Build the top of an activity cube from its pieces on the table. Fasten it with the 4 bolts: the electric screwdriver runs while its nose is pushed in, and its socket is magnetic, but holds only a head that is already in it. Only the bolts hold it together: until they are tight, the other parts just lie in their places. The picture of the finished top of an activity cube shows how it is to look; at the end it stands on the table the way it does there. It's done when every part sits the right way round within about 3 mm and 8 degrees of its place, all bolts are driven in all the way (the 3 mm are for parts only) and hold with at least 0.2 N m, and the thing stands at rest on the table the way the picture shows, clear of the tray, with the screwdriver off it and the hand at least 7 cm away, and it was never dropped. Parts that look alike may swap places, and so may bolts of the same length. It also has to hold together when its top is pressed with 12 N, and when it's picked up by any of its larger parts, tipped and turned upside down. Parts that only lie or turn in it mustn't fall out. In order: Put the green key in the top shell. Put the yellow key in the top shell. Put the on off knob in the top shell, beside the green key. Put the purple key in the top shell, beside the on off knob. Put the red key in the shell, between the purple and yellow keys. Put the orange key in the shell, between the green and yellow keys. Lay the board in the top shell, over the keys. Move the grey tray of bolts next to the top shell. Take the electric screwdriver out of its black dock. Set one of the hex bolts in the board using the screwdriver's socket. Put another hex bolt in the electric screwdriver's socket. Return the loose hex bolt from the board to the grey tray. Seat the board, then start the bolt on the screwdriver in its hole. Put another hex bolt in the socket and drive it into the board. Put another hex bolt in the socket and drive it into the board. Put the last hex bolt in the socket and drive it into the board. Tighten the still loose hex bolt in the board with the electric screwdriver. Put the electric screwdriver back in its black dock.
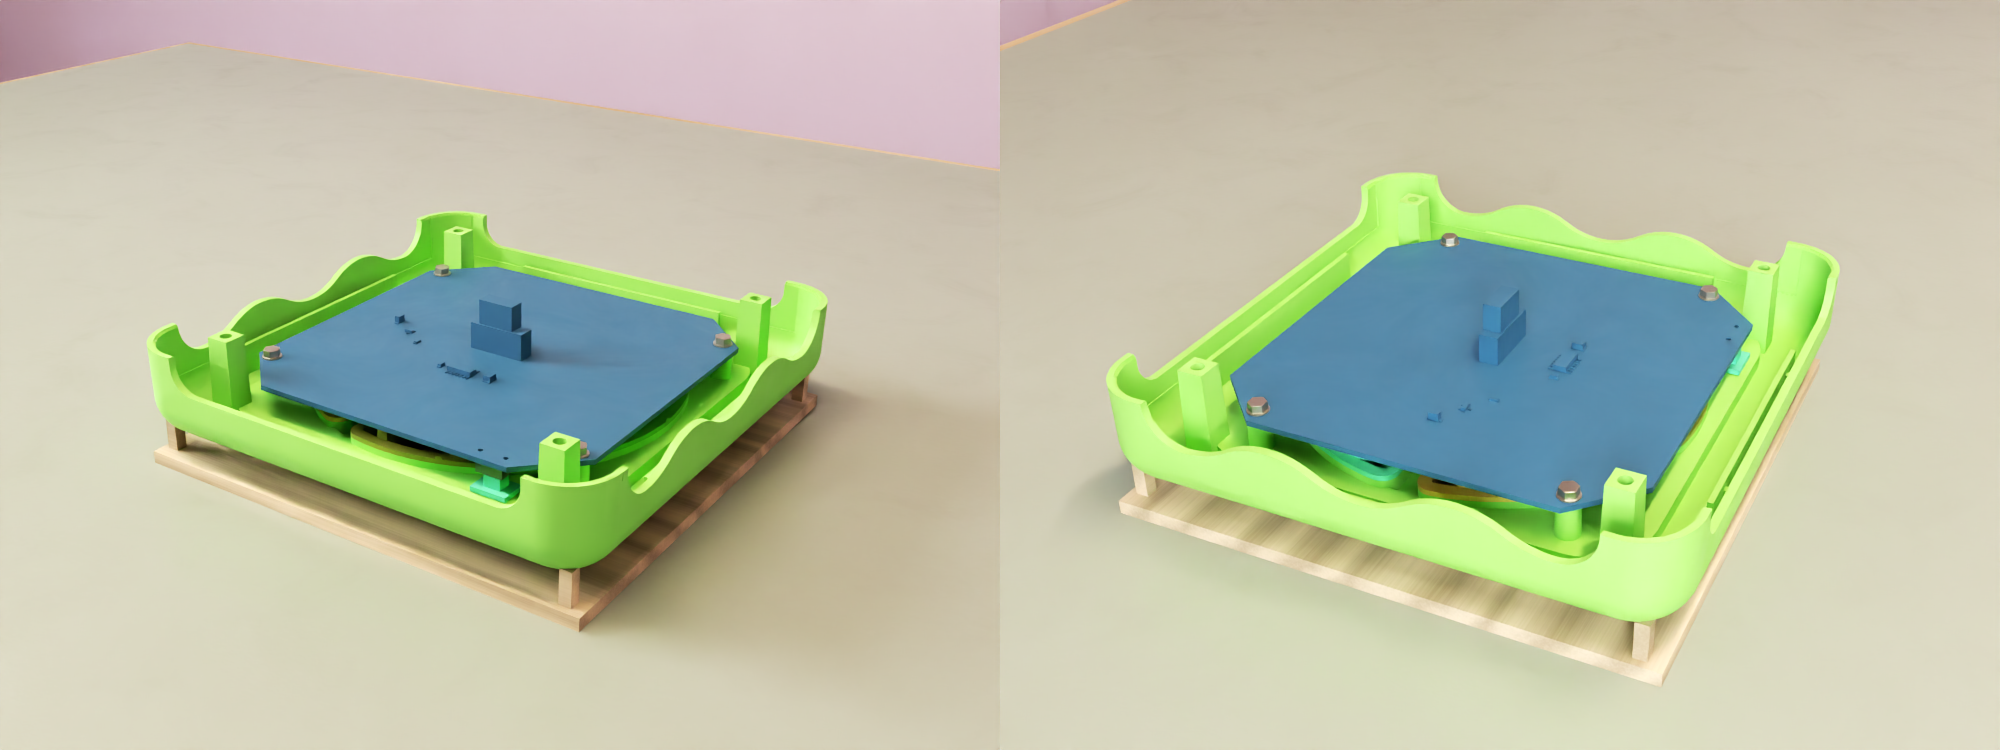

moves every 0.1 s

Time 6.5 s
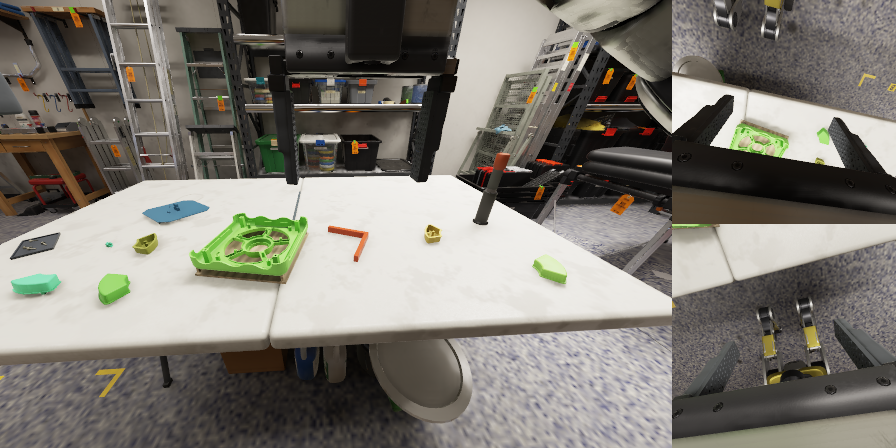C528 R509519302500600500600500507110e572498293 L446504278500600500400500493110e403482231 E496528

hold
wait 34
R500497500 L500497500
R500490500e500490500 L500490500e500490500
R500483500e501482500 L500483500e499481500
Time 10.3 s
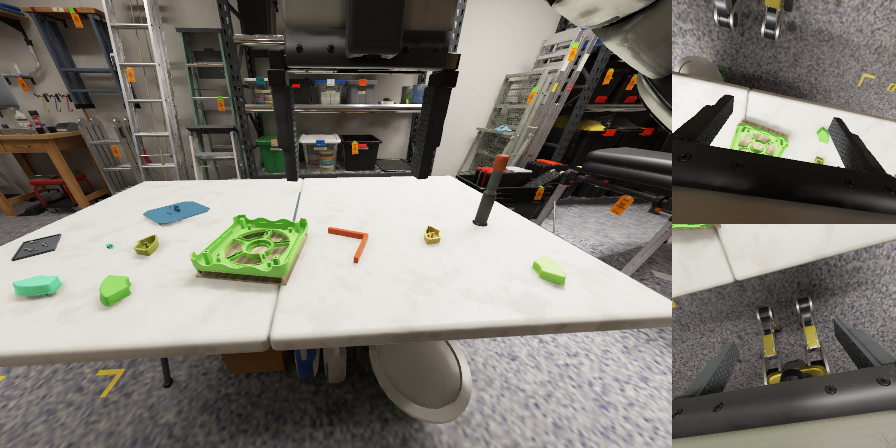C528 R509519302500600500600500507110e572499293 L447504278500600500400500493110e403483231 E496528

R500478500e501476501 L500478500e499476500
R500474500e500473500 L500474500e499473500
R500470500e500469501 L500470500e499469500
R500468500e501467502 L500468500e498466500
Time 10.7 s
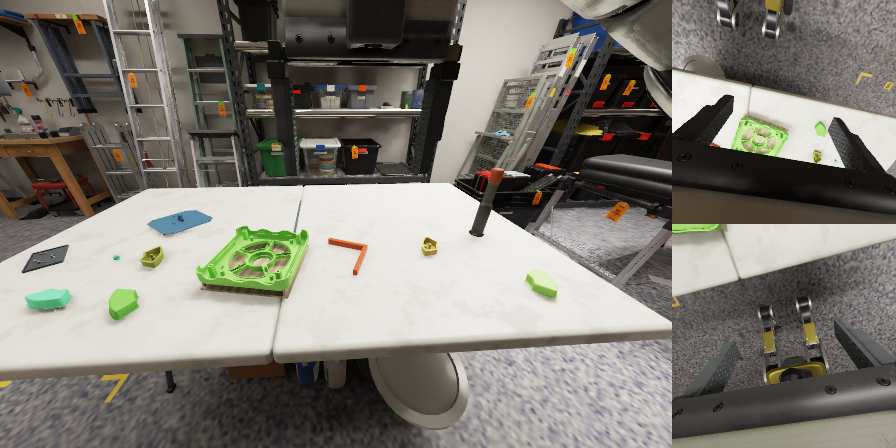C528 R509517302500600500600500507110e572498292 L446502278500600500400500493110e403482231 E496528

R500469500e502466504 L500469500e496464500
R500472500e503468506 L500472500e494464500
R499476500e503471507 L500476500e492466500
R499481500e504476508 L500482500e491470501
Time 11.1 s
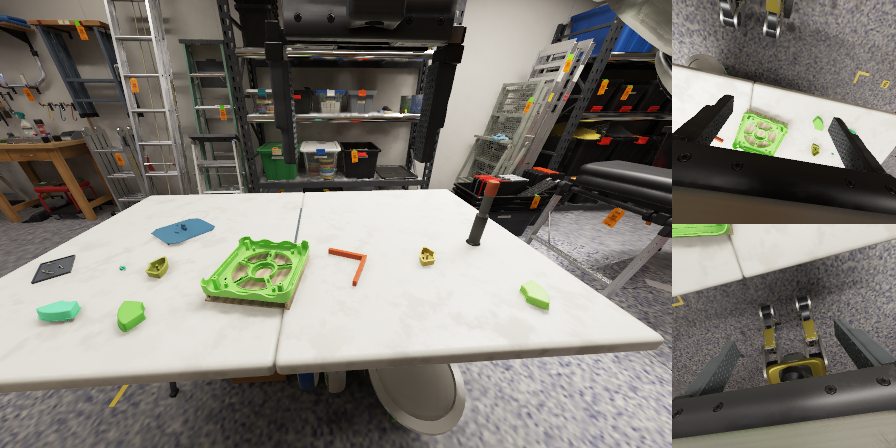C528 R509515302500600500600500507110e571496291 L446500278500600500400500493110e405481231 E496528

R500489500e504483509 L500489500e491477501
R500496500e504491507 Le492486501
hold
L500500500
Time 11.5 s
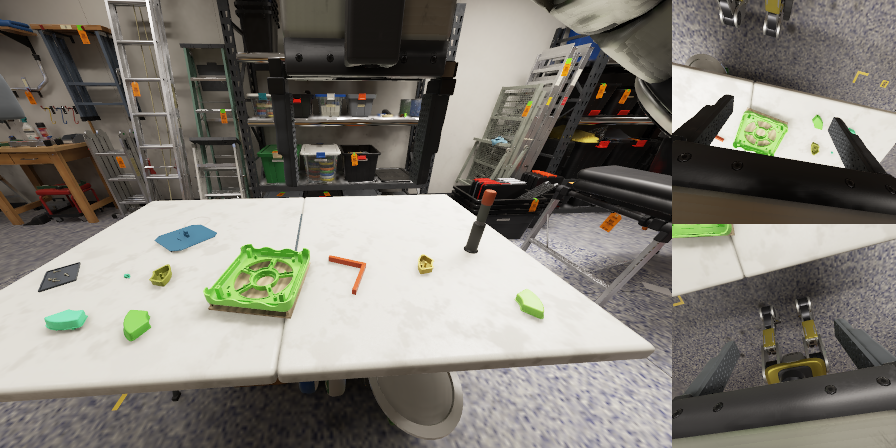C528 R509520302500600500600500507110e573498293 L446505278500600500400500493110e402482231 E496528

hold
hold
hold
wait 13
E512502
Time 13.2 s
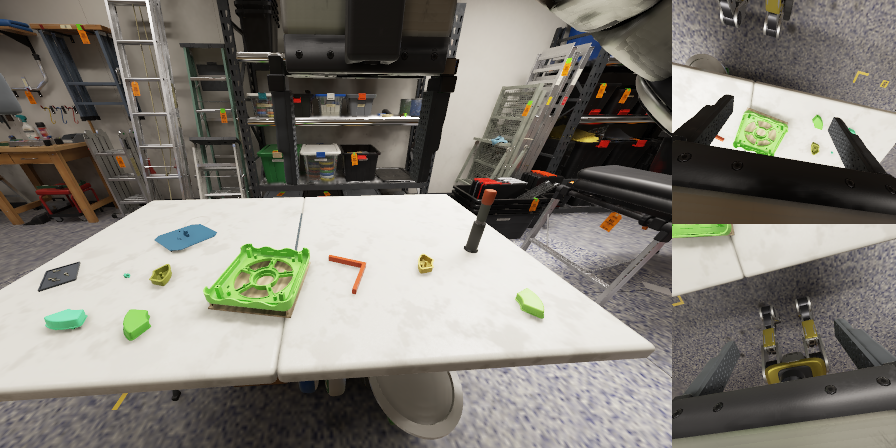C528 R509519302500600500600500507110e572498293 L446504278500600500400500493110e402482231 E496528

E537506
E571511
E601515
E618518
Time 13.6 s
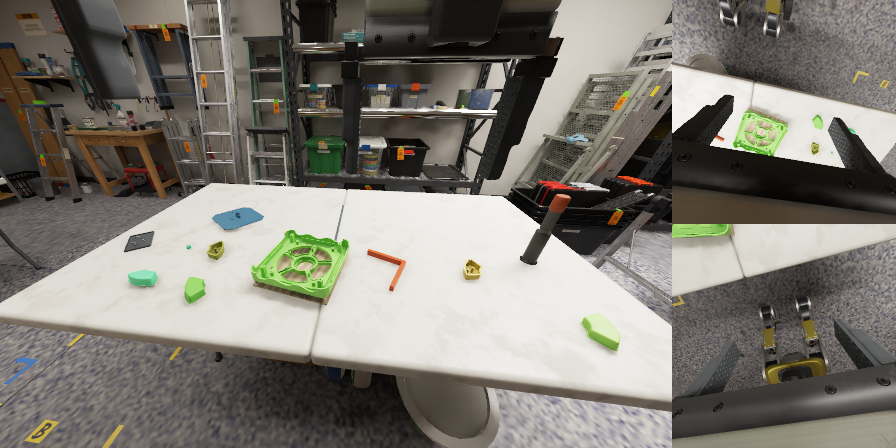C531 R527519298500600500598500482110e587497274 L461503291500600500402500518110e407481256 E511531

E618518
E601515
E570510
hold
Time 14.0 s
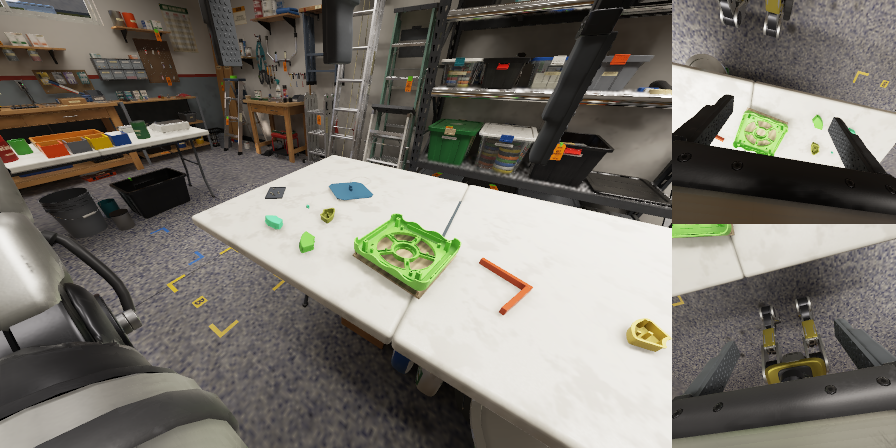C534 R557517281500600500580500440110e599495233 L494502304500600500420500560110e430479297 E537535

hold
hold
hold
hold
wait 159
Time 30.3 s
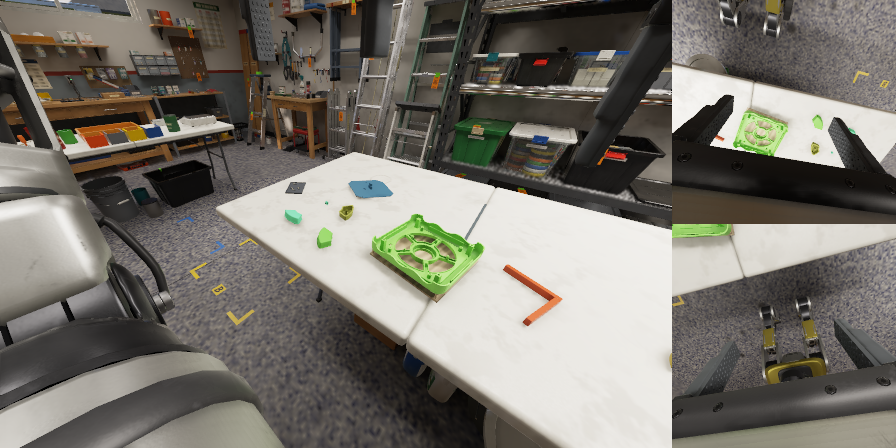C535 R560517278500600500577500436110e599495228 L498502304500600500423500564110e434479300 E540535

R499500500500501501500
R496501500500502503500
R493501500501503505500
R490501501501504507500e502499496
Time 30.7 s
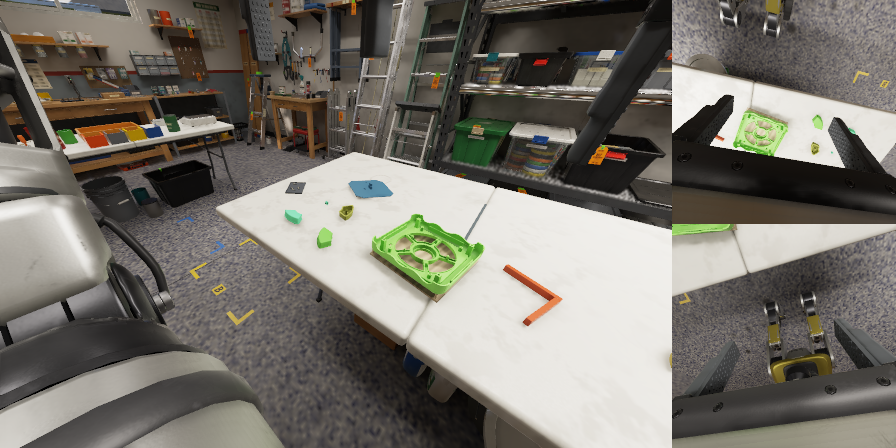C535 R557517278494600501574505433110e600496228 L498502304500600500423500564110e434479300 E540535

R487501501500505509500
R483500500500507512500e503499494
R480499500500509515500e504498492
R477497500499511517500e504499491
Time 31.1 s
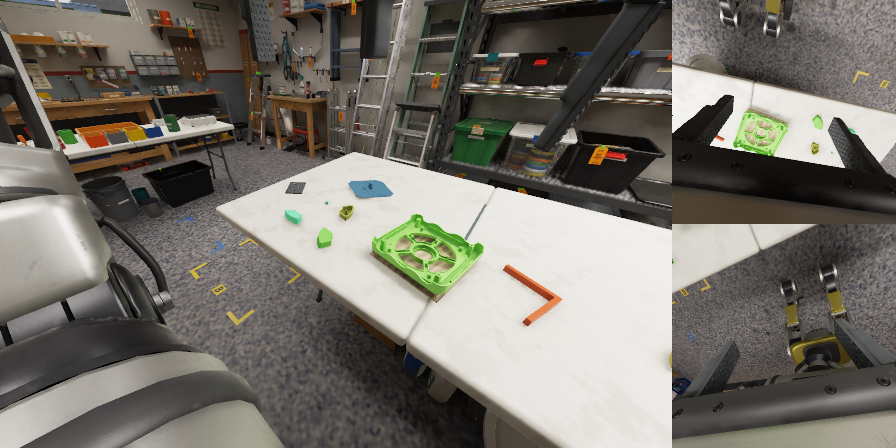C535 R549517278475597502564518425110e601495225 L498502304500600500423500564110e434479301 E540535

R475495501498513519500e505500492
R473491501496516521500e506501491
R472486501494518524500e506501489
R471481503493519527500e506501488
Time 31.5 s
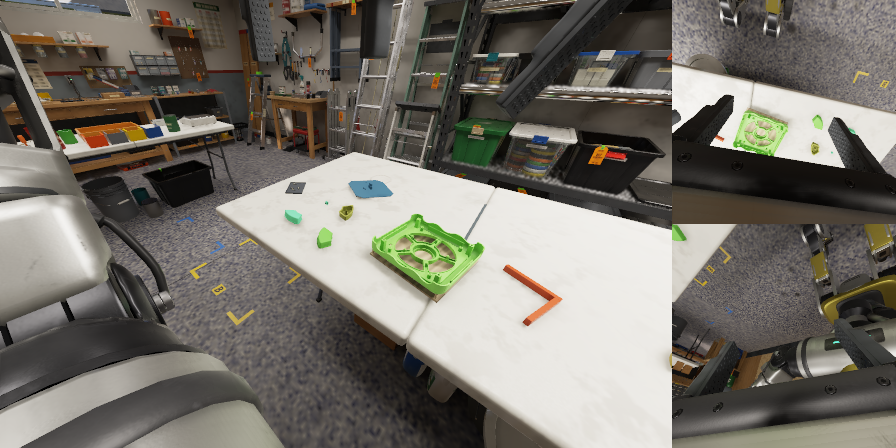C535 R537512279445584506534529411110e603495221 L498501304500600500423500564110e434479301 E540535

R473476505490521529500e507501487
R476471507487523531500e507502487
R480466510484524533500e507502486
R487461514482525535500e508503485
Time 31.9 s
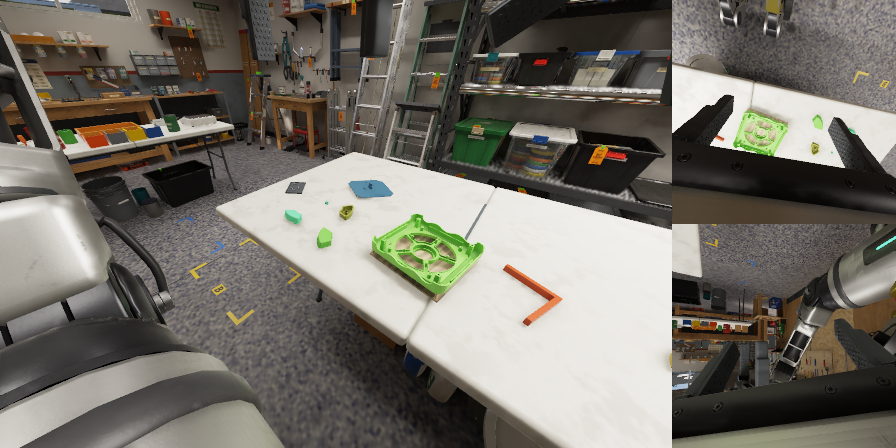C535 R527499282416552516489513401110e606495215 L498501304500600500423500564110e434479300 E540535

R495457519479527538500e508503484
R505456523475527540500e508504483
R517456527473527542500e507504483
R530459531471527544500
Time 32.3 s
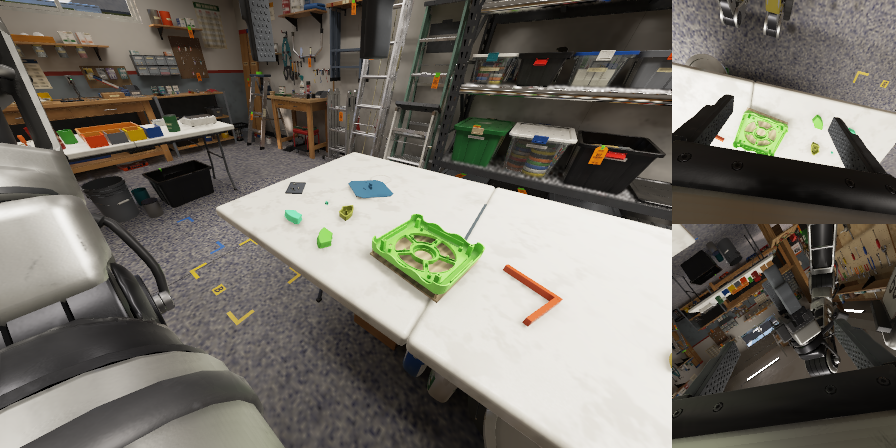C535 R532479293410508543458458419110e609496208 L498502304500600500423500564110e434479300 E540535

R542466534469527546500e507505482
R554476535468526548500
R564487533468526550500e505505481
R573501531468526552500
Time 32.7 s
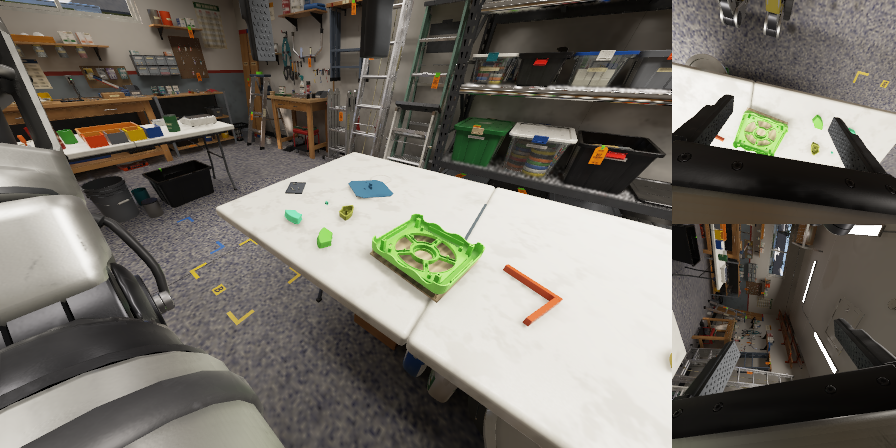C535 R557471308441480578489406468110e612499200 L498501304500600500423500564110e434479300 E540535

R577516525468525552500
R579532518468525553500
R577545508469526553500
R571558498469527552500
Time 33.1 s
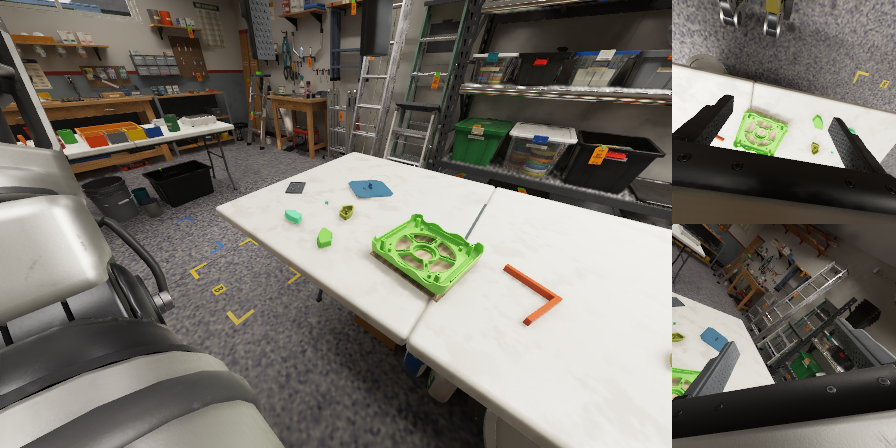C535 R591487314489496599561421504110e614501192 L498501304500600500423500564110e434479300 E540535

R563567488470528551500
R552573477471528548500
R542575468472528545500e503508485
R531572461473528541500
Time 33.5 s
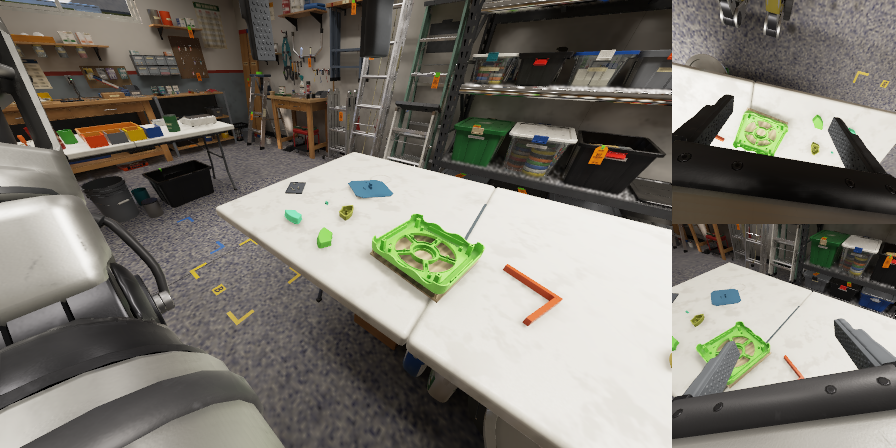C535 R612519303517542589598482490110e615505185 L498502304500600500423500564110e434479301 E540535

R521565456474527536500
R514557453475526531500
R509548452476524527500
R505538452477522522500
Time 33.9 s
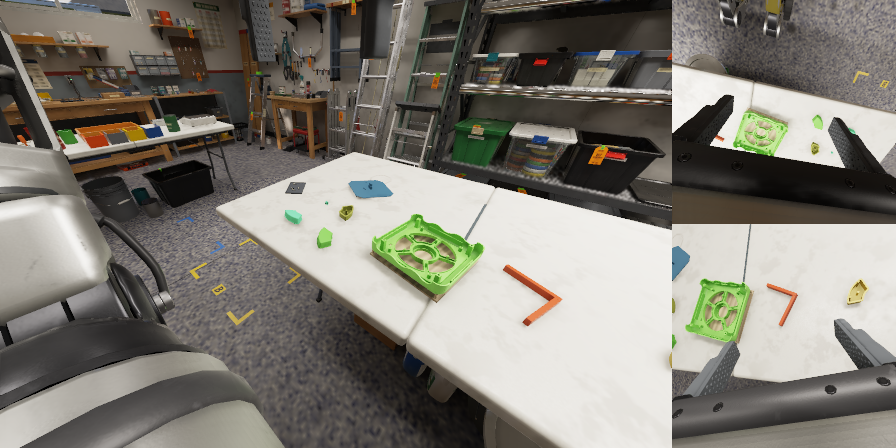C535 R618543282518579559587515453110e616509179 L498502304500600500423500564110e434479301 E540535

R502529455478520518500
R501521458480518515500
R501515461482515512500
R501510464483513510500
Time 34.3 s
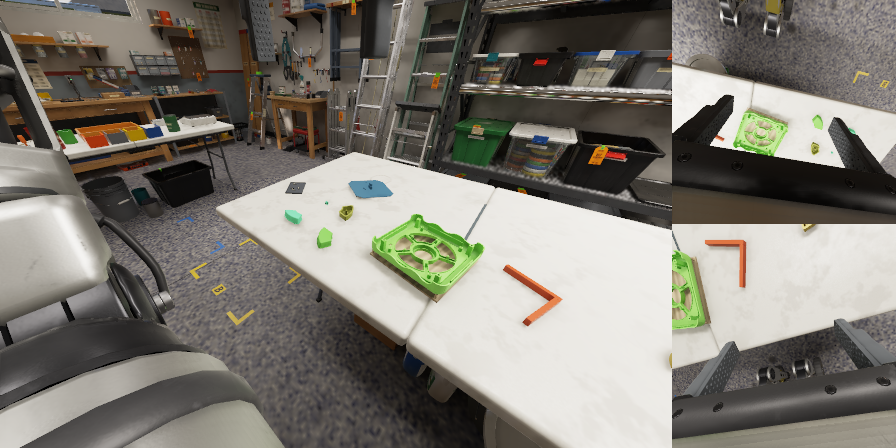C535 R618552264510595529568515428110e616510177 L498502304500600500423500564110e434479301 E540535

R501506468485511508500
R501503472487510506500
R500501476488508505500
R500500479490506504500
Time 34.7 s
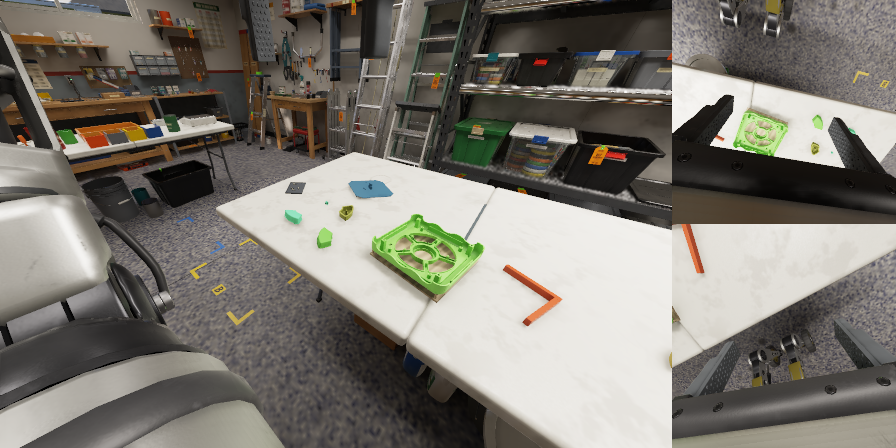C535 R618553252503600509556506417110e616510175 L498502304500600500423500564110e434479301 E540535

R500499483492505503500
R500499487493504502500
R499499491495503502500
R499499495497502501500
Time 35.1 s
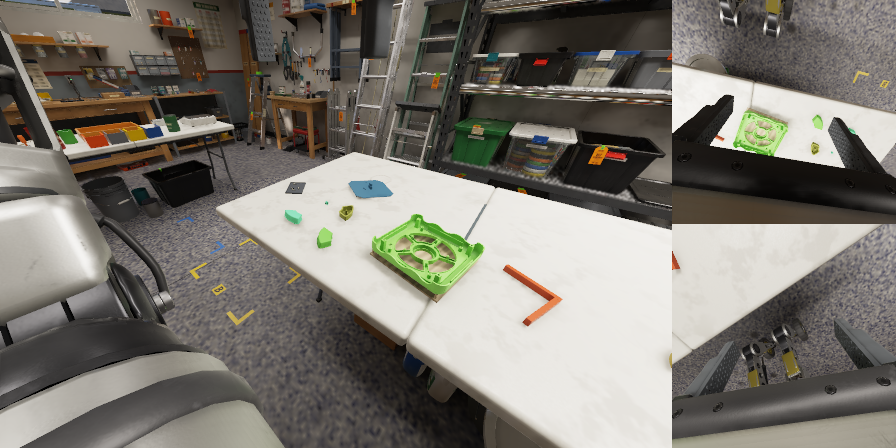C535 R618552246500600501551500414110e615510175 L498502304500600500423500564110e434479300 E540535

R500500497
hold
hold
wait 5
L501500500499499499500
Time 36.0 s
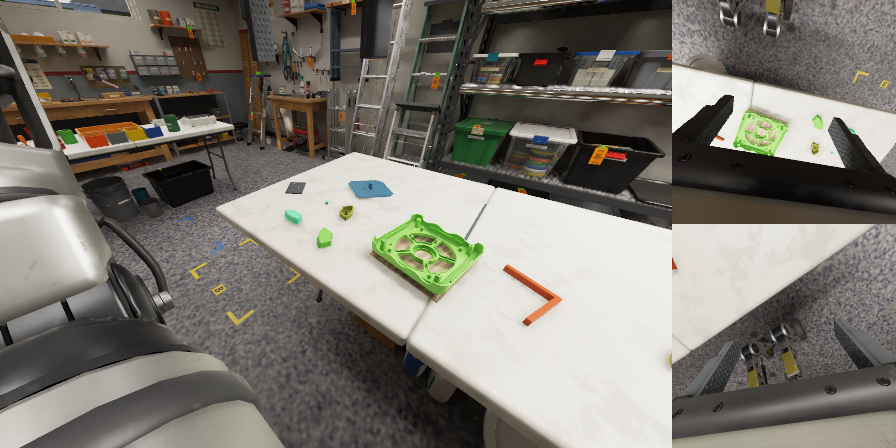C535 R618553246500600500550500414110e615510175 L498502304500600500423500564110e434479301 E540535

L502501500498496497500
L503502501497494494500
L504502501496491492500e490504498
L505502502495488491500
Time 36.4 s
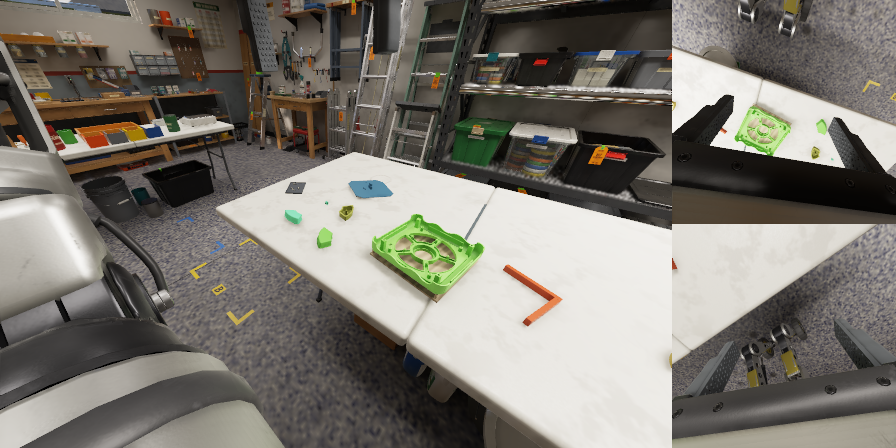C535 R618553246500600500550500414110e615510175 L500502305510599495417511554110e431480300 E540535

L507502502493486489500e486507498
L509501503491484486500
L510499503489482484500e481512498
L511498504486480483500
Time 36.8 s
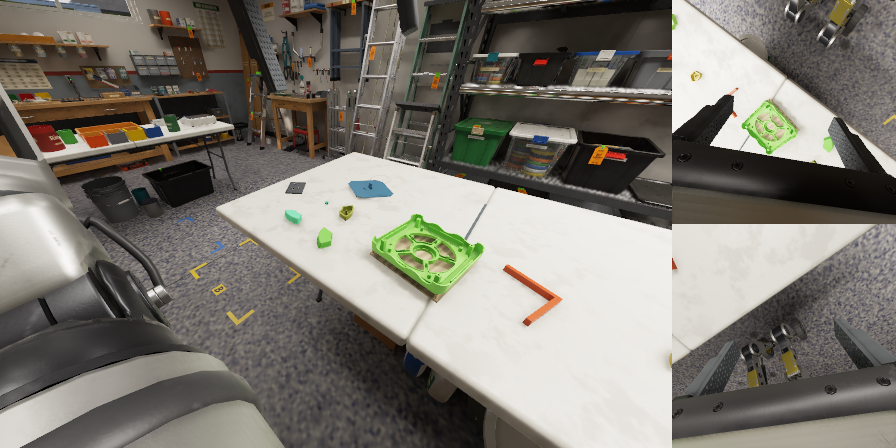C535 R618553246500600500550500414110e615510175 L504503306534593487411536528110e424484300 E540535

L512495506482478482500e479516499
L513492508479476480500
L514489509476475479500e478521500
L514486512472475479500e479523500
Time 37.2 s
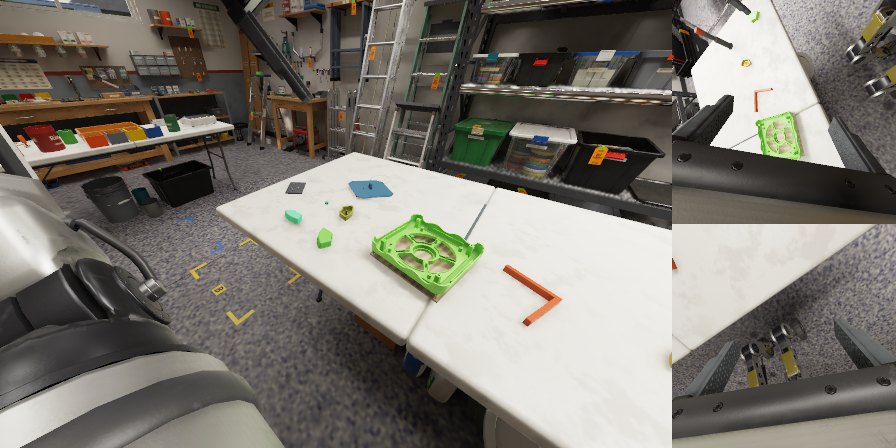C535 R618553246500600500550500414110e615510175 L510499310567571477426563479110e415493300 E540535

L513482515468476478500e481526502
L511479519464476478500
L509477523459477478500e484531506
L507478527455480477500
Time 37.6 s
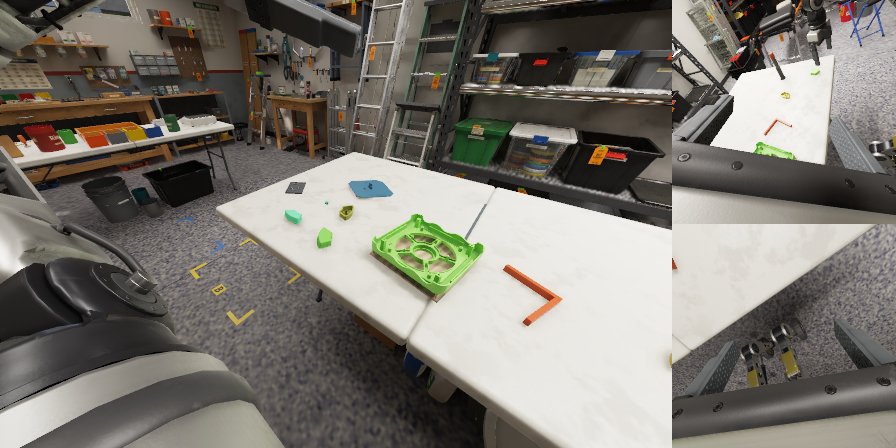C535 R618552246500600500550500414110e615510175 L515489319593528476465552422110e407505302 E540535

L505479531452482478500e489534509
L504482535448485479500
L504487538446489479500
L505495540444492480500
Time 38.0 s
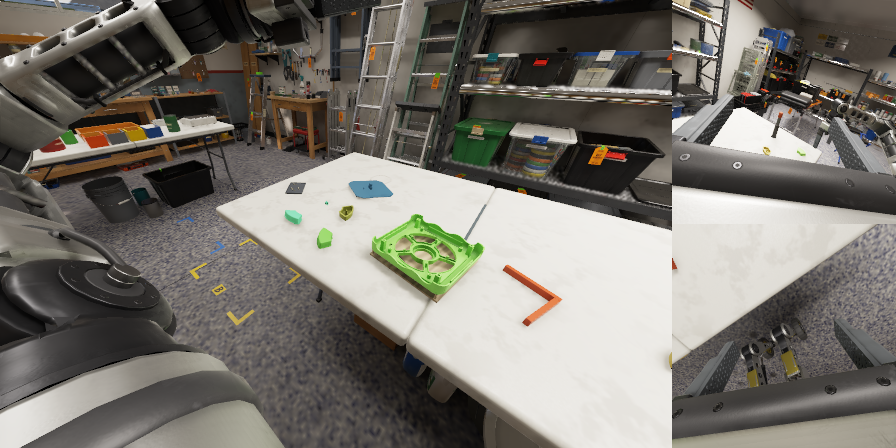C535 R618553246500600500550500414110e615510175 L516483335598482493490483402110e404520307 E540535

L508504540442495482500e505533516
L512512538441497484500
L517522535441499485500
L522532529442501487500
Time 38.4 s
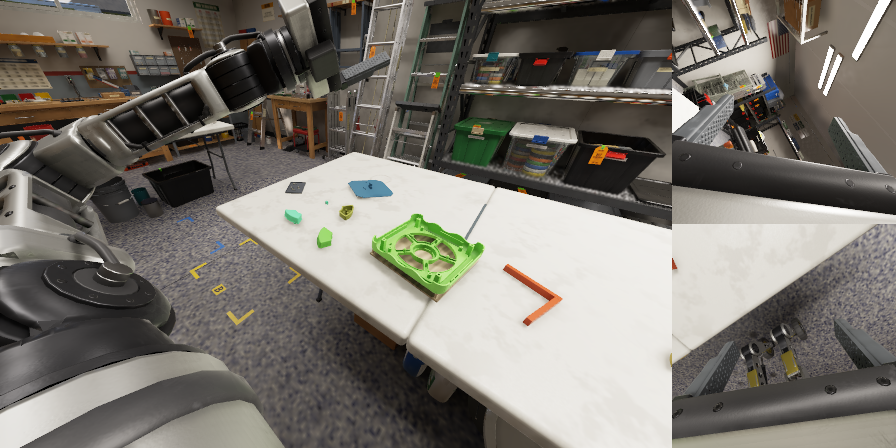C535 R618552246500600500550500414110e615510175 L522490351591465522479415451110e408533314 E540535

L528540521443502490500e521524521
Re501501501 L532546513444502493500e522514520
L531552510444500495500
L527564511438497498500e522507516
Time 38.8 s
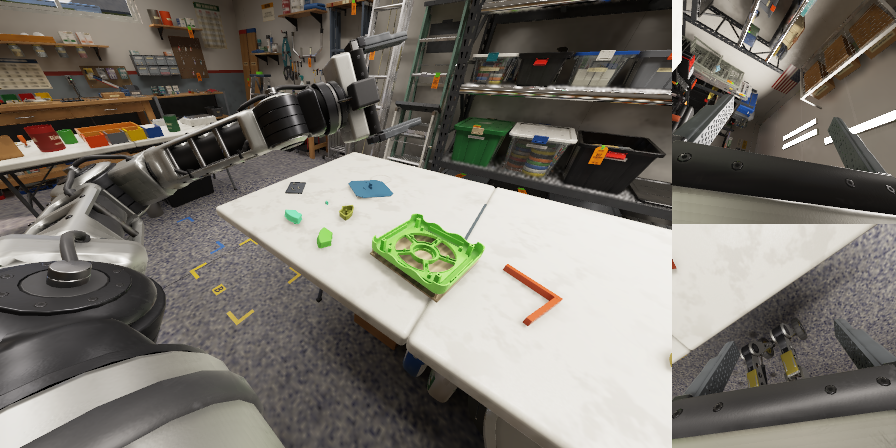C535 R618553246500600500550500414110e616510175 L535512357589485544469411532110e418543323 E540535

Re500499500 L517570513439493501500e516499511
L503575514440487503500e511497508
L492578511441482505500e508497506
L484576504445478507500e506495504
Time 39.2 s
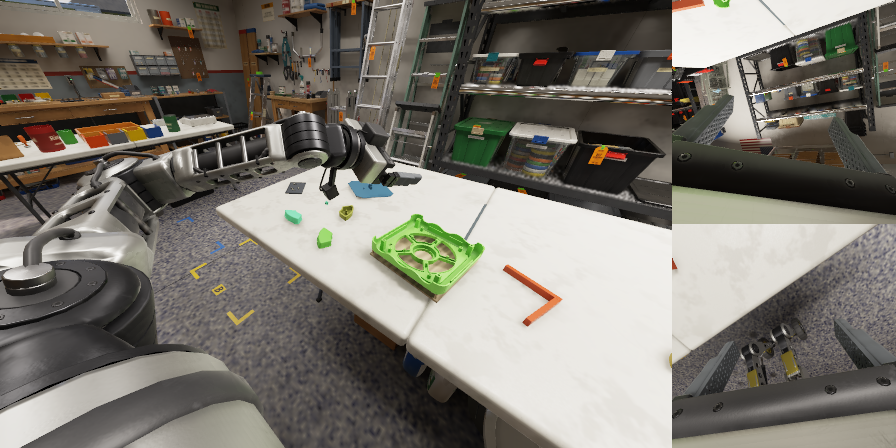C535 R618553246500600500550500414110e616510175 L535545362576535554456466583110e423542327 E540535

Re500500500 L477572496450476509500e506495504
L472566488455476511500
L469557483460475512500e505497503
L468548478465476513500
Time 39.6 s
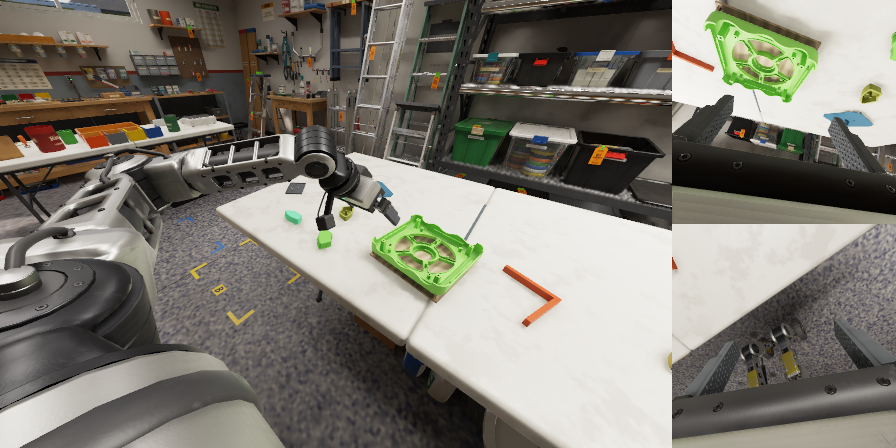C535 R618554246501600500551500414110e616511175 L523573355549577540428510569110e425542328 E540535

L467540476470477514500e504494503
L468533475474479515500
L470523476478481515500e504495503
L472518477481483514500
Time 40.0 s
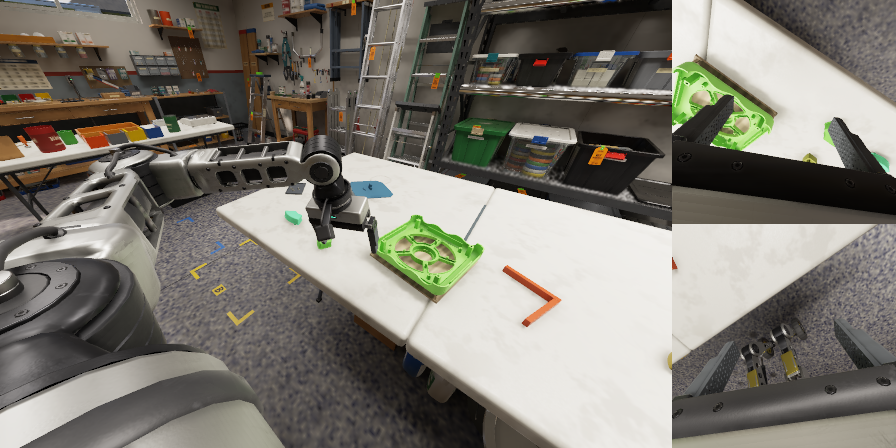C535 R618554246500600500550500414110e616511175 L509586344520596518408512538110e427540329 E540535

L476512481485485512500
L479509483488488511500e503496502
L483505486491491510500
L488503490494493507500
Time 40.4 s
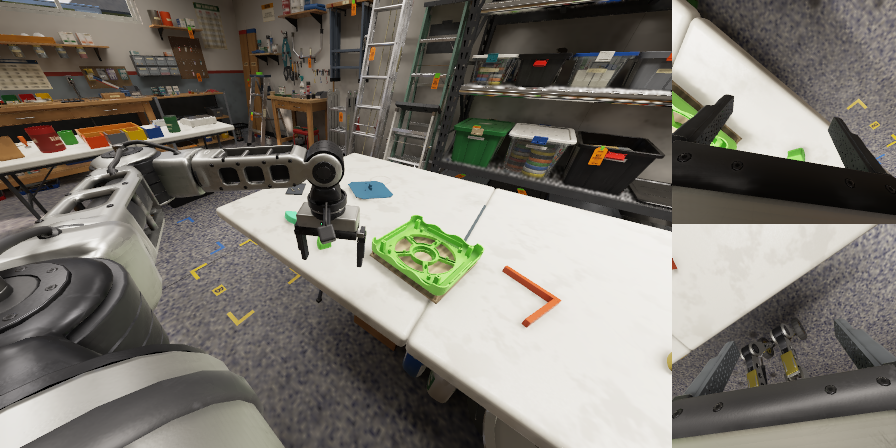C535 R618554246500600500550500414110e616511175 L501590337503600503402502520110e427538330 E540535

L492502494496496505500
L496501497498498503500
hold
hold
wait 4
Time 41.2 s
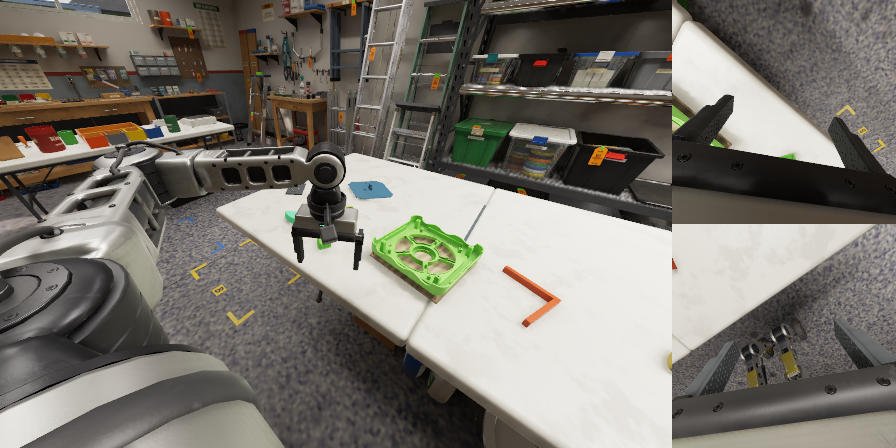C535 R618554246500600500550500414110e616511175 L499590336499600501401499517110e428539330 E540535

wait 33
R500500501 L499500500 B500500503
R499500505500499500500 L495500500500499500500 B500500512
R497500511500497500500 L489500500499497500500 B500500525
R495500518500496500500 L483500500499496499500 B500500537
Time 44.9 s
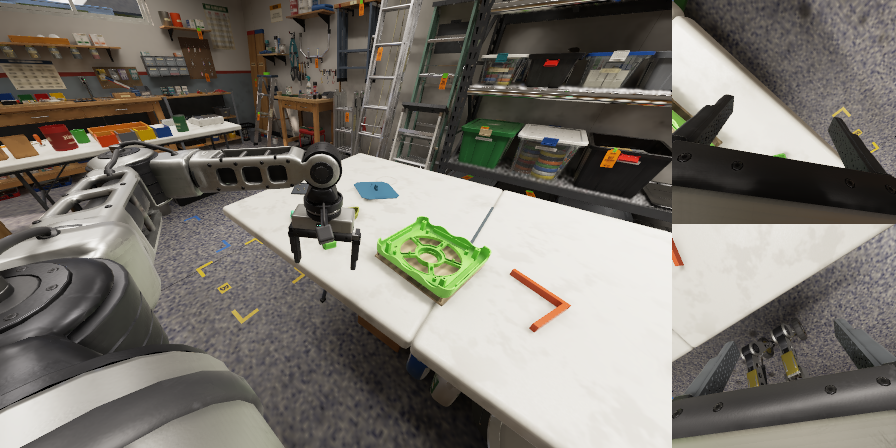C535 R617554248500600500552500415110e616510177 L497590336499600500401499515110e426538329 E540535

R494500521500495500500 L480500500500495499500 B500500548
R494499520500495500500 L480500500500495500500 B500500557
R495500518500496500500 L482500499500496501500 B500500564
R495500516500496500500 L484500498500496500500 B500500570
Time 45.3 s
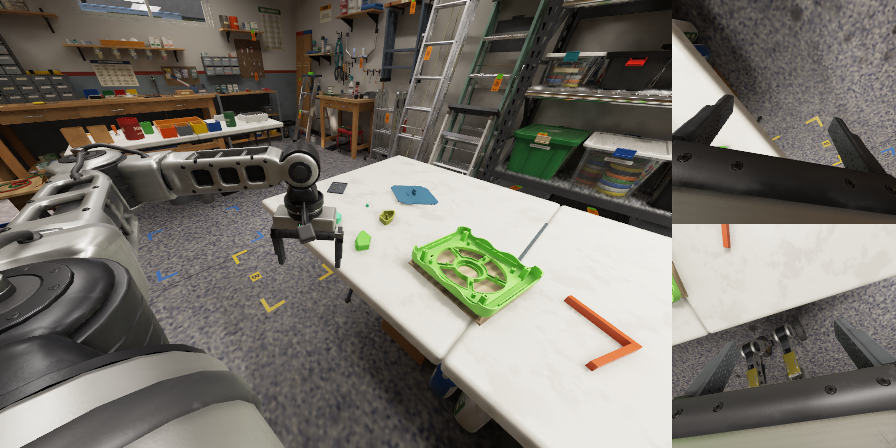C535 R615554257500600500558500418110e616507185 L489590336500600500400500508110e418538323 E540535

R496500512500497500500 L487500499500497500500 B500500574
R497500509500498500500 L490501499500498500500 B500500576
R498500506 L494501499 B500500575
R499500502 L498500500 B500500572
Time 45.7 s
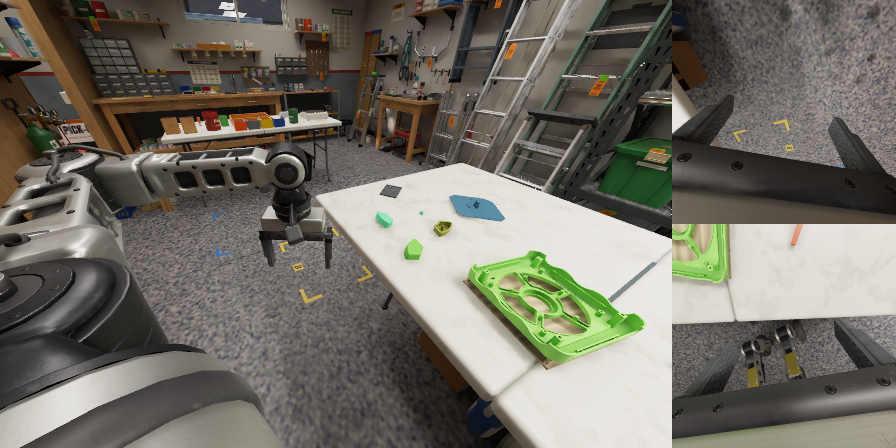C535 R613554261500600499561499421110e616506190 L484590335500600500400500505110e414538320 E540535

R500500498 L502499500 B500500568
R502500494501501500500 L506500501 B500500562
R504500491501502500500 L509500501500502500500 B500500554
R505500487500503500500 L513500501500504500500 B500500544
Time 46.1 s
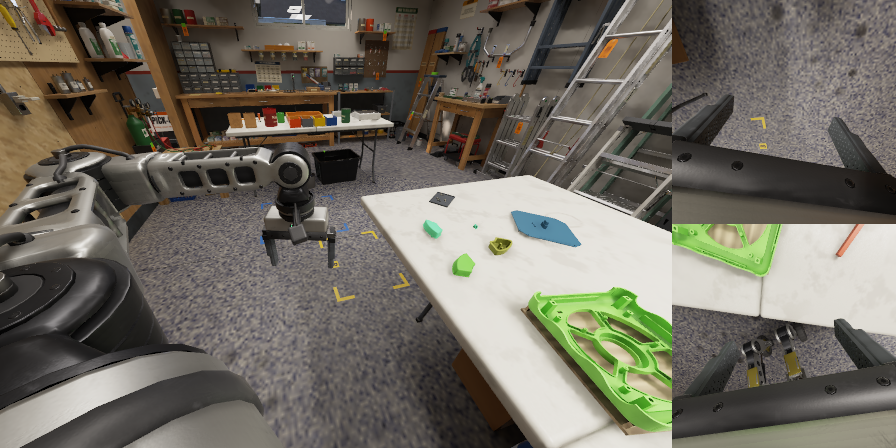C535 R614554259500600500560500420110e616507187 L486590335500600500400500506110e416538322 E540535

R505500484500504500500 L516500501500504501500 B500500533
R506500481500505500500 L518500501500504501500 B500500521
R506501479500505500500e498504480 L520500501500505500500 B500500509
R506501479500505500500 L520500500500505500500 B506500501
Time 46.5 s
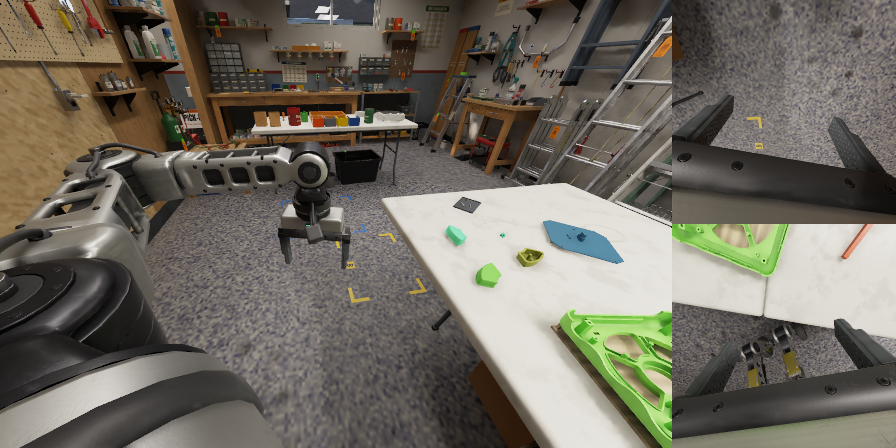C535 R617554251500600500554500416110e616509180 L494590336500600500401500513110e423539327 E540535

R504500483500504500500 L517499500500504500500 B517500499
R504500491 L512500501 B531500500
R502501498499501500500 L505501501500501500500 B543500500
R501501500 L502501501 B552500500
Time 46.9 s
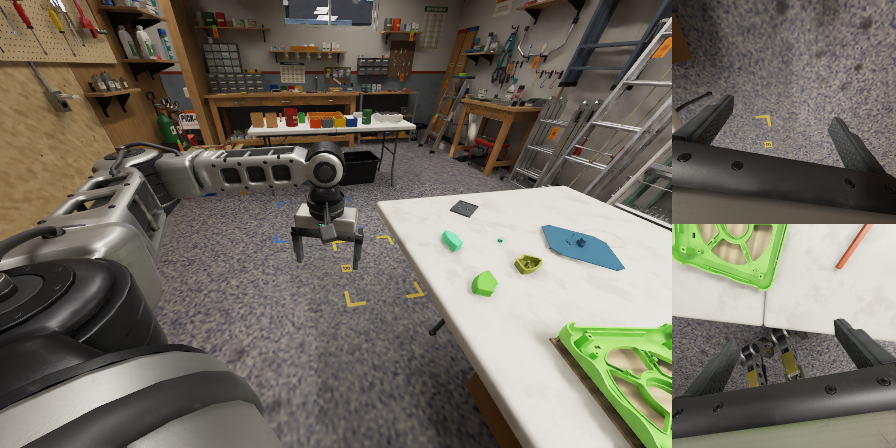C535 R618554246500600500550500414110e616511175 L499590336500600500401500516110e428539330 E540535

B558500500
R500500500 B561500500
B561500500
B558500500
